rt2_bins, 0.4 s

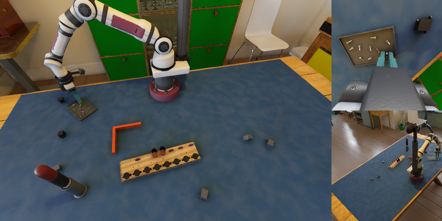R -7 -471 16, 0 0 -100, -91 -42 0, 11. Camera 654 -95 614, -63 9 -77, 18 98 -3

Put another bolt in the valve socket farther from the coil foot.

0 128 128 128 128 128 128 255
